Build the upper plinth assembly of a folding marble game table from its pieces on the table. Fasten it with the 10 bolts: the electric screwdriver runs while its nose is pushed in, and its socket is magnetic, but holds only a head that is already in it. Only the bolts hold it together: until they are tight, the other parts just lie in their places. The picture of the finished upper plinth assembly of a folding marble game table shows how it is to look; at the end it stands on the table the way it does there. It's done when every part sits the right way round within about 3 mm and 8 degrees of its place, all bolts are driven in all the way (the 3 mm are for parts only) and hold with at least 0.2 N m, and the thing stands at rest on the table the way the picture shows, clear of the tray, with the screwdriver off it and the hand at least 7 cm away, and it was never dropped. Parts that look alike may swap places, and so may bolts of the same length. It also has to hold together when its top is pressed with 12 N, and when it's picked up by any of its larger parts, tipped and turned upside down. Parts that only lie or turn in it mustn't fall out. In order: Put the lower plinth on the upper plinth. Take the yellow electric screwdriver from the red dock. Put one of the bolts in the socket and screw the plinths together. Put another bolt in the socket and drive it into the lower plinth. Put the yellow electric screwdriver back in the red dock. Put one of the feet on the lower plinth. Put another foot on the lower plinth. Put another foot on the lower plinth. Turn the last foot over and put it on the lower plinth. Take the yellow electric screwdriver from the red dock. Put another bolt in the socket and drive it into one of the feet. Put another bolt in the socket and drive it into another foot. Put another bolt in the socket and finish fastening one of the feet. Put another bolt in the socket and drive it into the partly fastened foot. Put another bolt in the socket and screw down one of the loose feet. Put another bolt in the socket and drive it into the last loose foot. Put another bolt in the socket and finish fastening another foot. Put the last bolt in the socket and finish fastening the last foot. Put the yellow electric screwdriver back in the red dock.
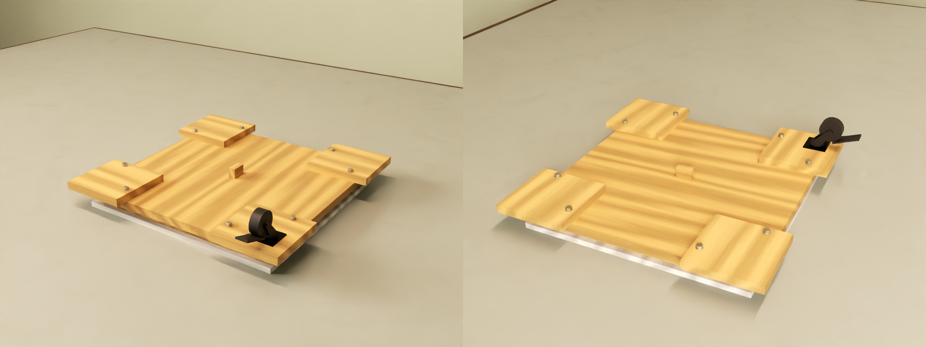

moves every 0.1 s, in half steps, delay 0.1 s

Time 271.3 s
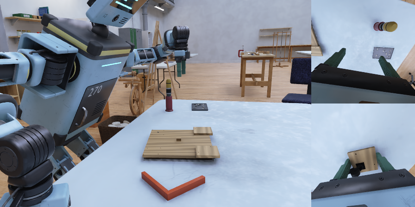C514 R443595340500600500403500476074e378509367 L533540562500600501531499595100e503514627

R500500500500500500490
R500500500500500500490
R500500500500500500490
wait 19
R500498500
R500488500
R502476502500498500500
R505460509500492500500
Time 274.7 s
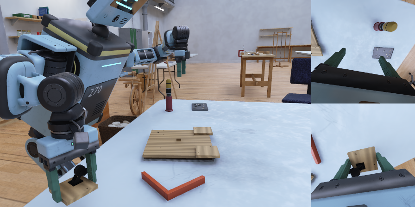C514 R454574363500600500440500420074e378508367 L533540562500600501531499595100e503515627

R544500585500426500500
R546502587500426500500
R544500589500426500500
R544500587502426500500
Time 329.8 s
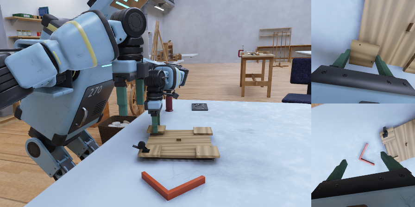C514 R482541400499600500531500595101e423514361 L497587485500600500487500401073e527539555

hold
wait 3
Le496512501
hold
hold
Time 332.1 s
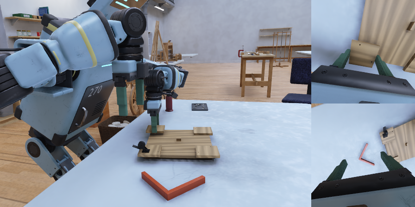C514 R482541400499600500531500595101e423514361 L496587485500600500488500401073e527541555

hold
L500498498
hold
hold
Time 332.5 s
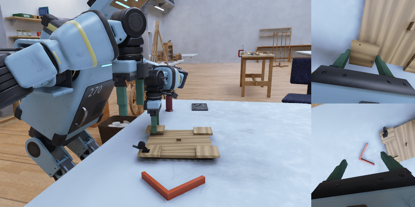C514 R482540400499600500531500595101e423514361 L496587485500600500488500401073e526542555

hold
L502500498
L505500497
hold
L502498498
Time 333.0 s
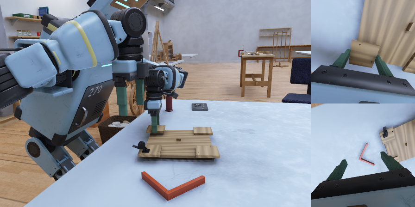C514 R482541400499600500531500595101e423514361 L497587484500600500488500401073e526542555

hold
L500500500
hold
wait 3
Le498508500
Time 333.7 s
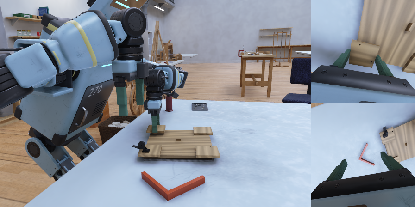C514 R482541400499600500531500595101e423514361 L497587484500600500488500401073e526542555

hold
hold
hold
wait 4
L499500504
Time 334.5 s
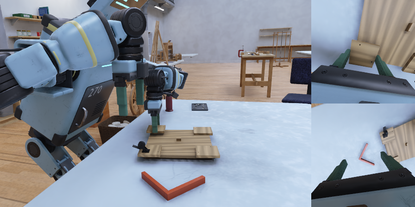C514 R482540400499600500531500595101e423514361 L497587484500600500488500401073e526543555

L499500506
hold
L500498502
hold
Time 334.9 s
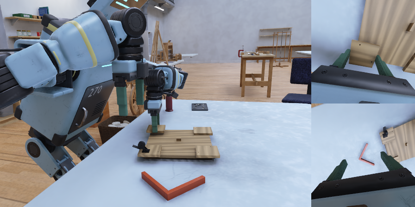C514 R482540400499600500531500595101e423514361 L497587485500600500488500401073e526543555

L500500500
hold
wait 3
Le496508499
hold
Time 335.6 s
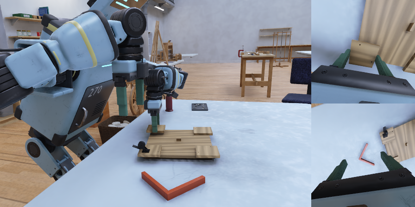C514 R482540400499600500531500595101e423514361 L497587485500600500488500401073e526543555

hold
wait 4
L500500498
L501500496500502500500
hold
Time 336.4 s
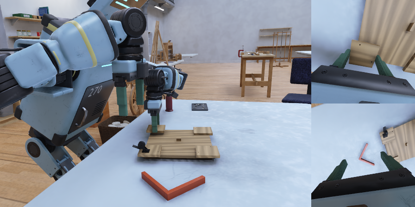C514 R482541400499600500531500595101e423514361 L497587485500600500488500401073e526544555

hold
L500498500
hold
hold
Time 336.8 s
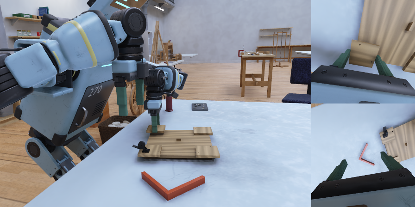C514 R482540400499600500531500595101e423514361 L497586485500600500487500401073e526544555

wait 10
L500500500500500500517
hold
hold
hold
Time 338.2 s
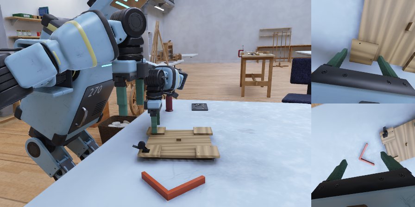C514 R482541400499600500531500595101e423514361 L497586485500600500487500401090e526544555

L500498500
L500492500
L500484500e508480499
L500476500e514460498
L502470500e516448498
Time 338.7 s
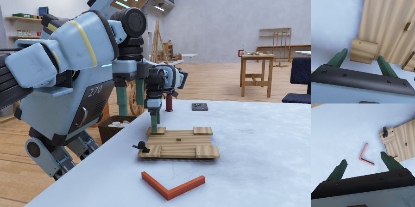C514 R482541400499600500531500595101e423514361 L497585485500600500487500401090e526542555

L502466502e512450498
L500468500
L500476500
L498484500
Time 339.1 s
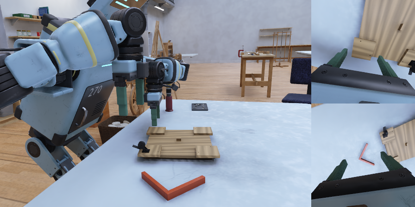C514 R482540400499600500531500595101e423514361 L497578485501600500487500401090e529533554

L500492500
hold
hold
L500500500
hold
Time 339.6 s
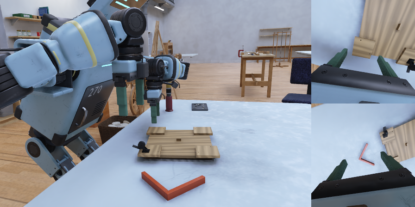C514 R482541400499600500531500595101e423514361 L497576485500600500487500401090e529532554

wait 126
R501500510 L500492500
R503500521 L500484500
R508500542e526486504 L501472504500494500500e508468503
R512500560500500500460 L505462511500488500500e511448510
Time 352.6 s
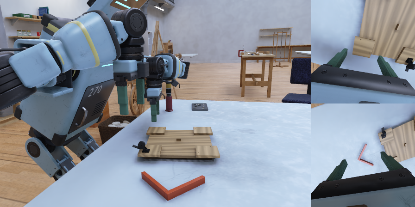C514 R483541403499600500531500595101e424514362 L497574485500600500488500401090e529531554

R513498579e557478514 L511456524500476500500
R515500591e568472520 L517456537500462500500
R518500600 L523464552500448500500
R518502602e588484537 L527476563502436500500
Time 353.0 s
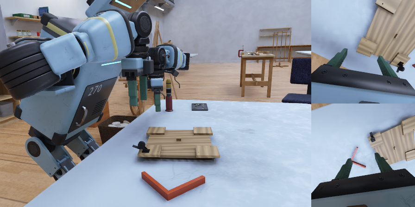C514 R486541421499600500532501595061e436509365 L500565491501600500510500400090e531521559

R522496604e587466545 L533476565500428500500
R522500604e584460550 L533480565500428500500e497490578
R520502602 L531484567502428500500
R520498602 L533478567502428500500
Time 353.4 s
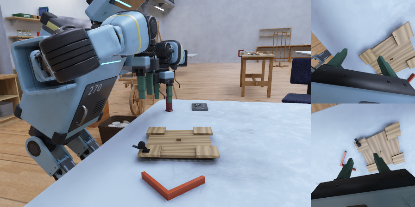C514 R490541443498600499532501595061e455503374 L506560505500600500559500419090e531518575

R520494602e579480572 L533474567500426500500
R518500602 L531480569500426500500
R520500602 L531480567500426500500
R518500600e559484583 L529482565502428500500
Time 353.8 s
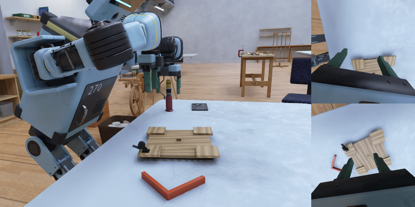C514 R494540465498600499532501595061e472499390 L513555520501600500592499462090e526515592

R518496600 L531478567502428500500e470488568
R516498601e546484591 L533478569500428500500
R516500603 L531480569500426500500
R520492602 L531472567500426498500
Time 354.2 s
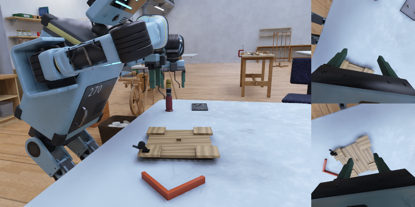C514 R498540486498600499532501595061e484497409 L520551534500600500599500516090e519514608

R518500587 L531478565502428500500
R514500573 L533478567502428500500
R510500554 L535478568500428500500
R507500537 L533478569500428500500
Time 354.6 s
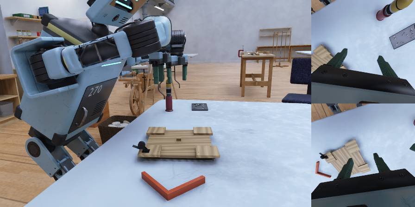C514 R502539504498600499532501595061e490494428 L527546549500600501576499565090e511512620

R505502519 L529482563500434500500
L525484552500444500500
L519488537502458500500
L513492524502472500500
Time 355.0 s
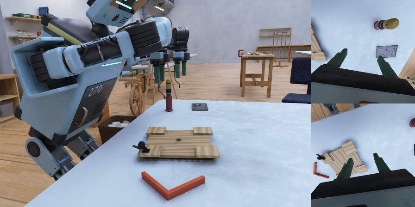C514 R503539508499600499532501595061e491494433 L532542562500600500539500592090e502511628

L508496513500486498500
hold
L500500500500500500500
hold
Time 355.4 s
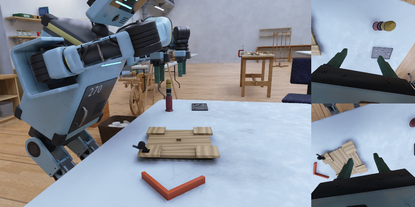C514 R503539508499600499532501595061e491494433 L534541564500600501530499595090e501511629

hold
hold
B500502500
B499505500
B498509500
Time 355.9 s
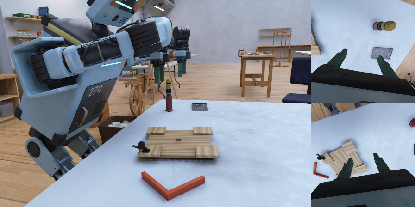C514 R503539508499600500532501595061e491494433 L534541564500600501530499595090e501511629

B498513500
B498517500
B497521500
B496524500
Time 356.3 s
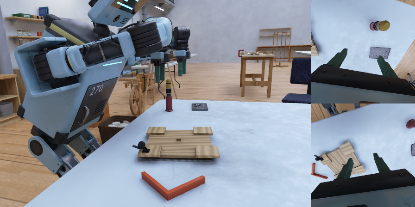C514 R503539513499600500532501595061e492494438 L535541569500600501530499595090e502511634

B496527500
B495530500
B495533500
B495534500
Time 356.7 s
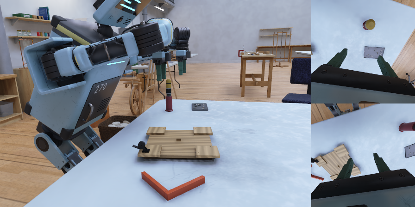C514 R505539525499600500532501595061e494494450 L536541581500600501530499595090e503511646

B494536500
B494537500
B494538501
B494539501
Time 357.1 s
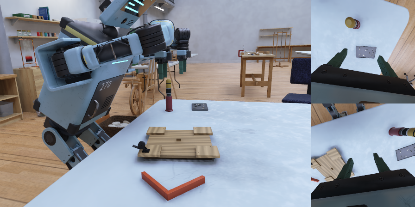C514 R508539540499600500532501595061e496494465 L539541596500600501530499595090e506511661

B494539500
B494538500
B494537500
B495536500
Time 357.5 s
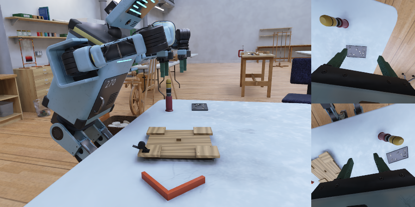C514 R510540557499600499531501595061e498494482 L541541613500600501530499595090e508511678

B495535500
B495533500
B495531500
B496528500
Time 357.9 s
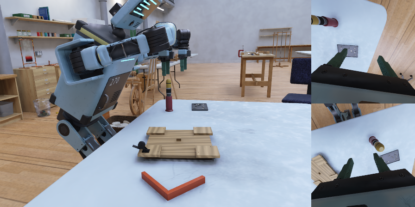C514 R513540572499600499531501595061e501494497 L544541628500600501530499595090e510511693

B496524500
B497521500
B497518500
B498514500
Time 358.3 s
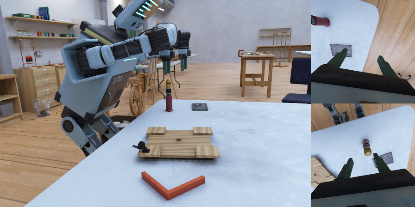C514 R514540583499600499531501595061e502494508 L545541639500600501530499595090e512511704

B498510500
B499506500
hold
hold
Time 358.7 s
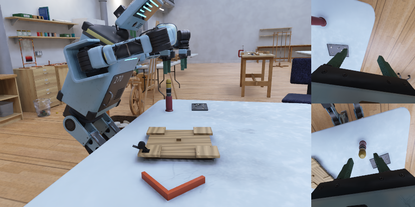C514 R515540588499600499531501595061e503494513 L546541644500600501530499595090e513511709

hold
hold
hold
hold
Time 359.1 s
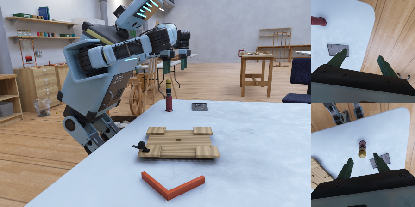C514 R515539588499600499531501595061e503494513 L546541644500600501530499595090e513511709

hold
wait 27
R500504498
R503510496
R505522497
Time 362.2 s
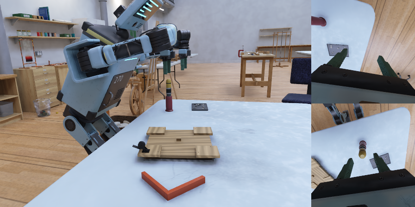C514 R515540588499600499531501595061e503494513 L546541644500600501530499595090e513511709

R507534495
R505548495500500500486
R503558494
R503566494
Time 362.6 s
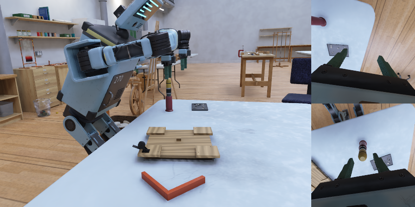C514 R516549587499600499532501595051e504499511 L546541644500600501530499595090e513511709

R503568494
R503562496
R500552498
R500540500
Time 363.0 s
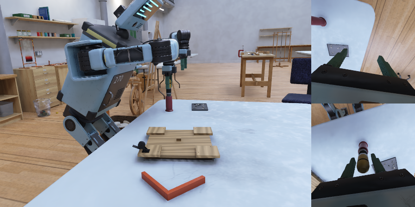C514 R516562586499600499532501595047e505506510 L546541644500600501530499595090e513511709

R500528500
R500516500
R500506500
hold
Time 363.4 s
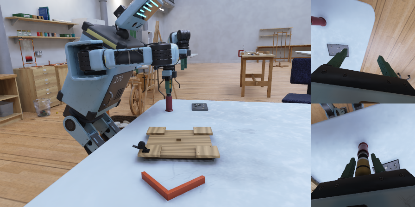C514 R516568586499600499532501595047e505510510 L546541644500600501530499595090e513511709

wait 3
R500504500
R500508500
R498512502
R498512502
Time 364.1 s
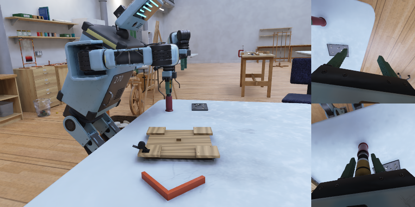C514 R516569586499600499532501595047e505510510 L546541644500600501530499595090e513511709

R500500500500500500460
R500500500500500500460
R500500500500500500461
hold
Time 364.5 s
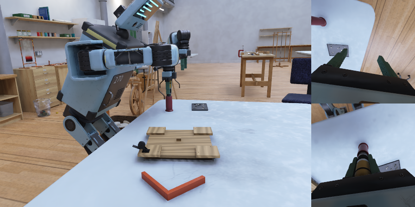C514 R516569586499600499532501595030e505511510 L546541644500600501530499595090e513511709

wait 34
R500498500 L503504496500498500500
R500492500 L508512489500496500500
R500476500 L515526478500490500460
R500456500 L523540463500484500460
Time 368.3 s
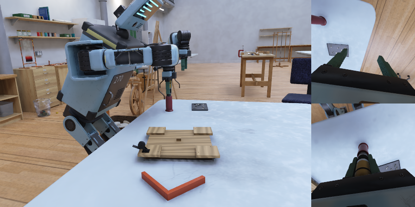C514 R516568586499600499532501595030e505510510 L547542643500600501529499596090e514511708

R502436498 L531554450500480500460
R502418498 L539566439500476500460
R503412492502500500500 L544574434500474500460
R505414480504500499500 L544574430500474498464
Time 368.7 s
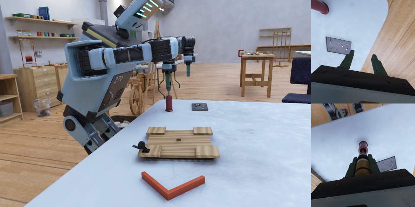C514 R516556586499600500532501595030e504504510 L553553633500600501514499599045e521515701

R508428461508500497500 L544574430500472498500
R508448443515500496500 L546574432500472498500e539526439
R509468424519500495500 L544574436498474498500
R509480406521500493500 L539572441498476498500
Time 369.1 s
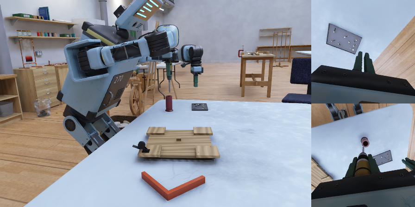C514 R518541578501600506531494595030e501498500 L563569618500600501494499600007e531521687

R511488396523500493500 L531568450500480500500
R515490395523500493500e432532383 L526562461500484500500
R517490397523500493500 L516548476498490498500
R516490399523498493500 L507532491498496498500
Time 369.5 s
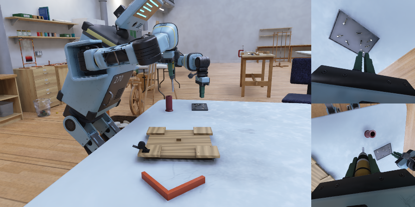C514 R520538557506597523531476592030e490505475 L570584607499600501479499598007e536528676

R514492399523498493500 L498520498
R515484395523500491500 L500504498
R512486403521500493500
R510490417519500495500
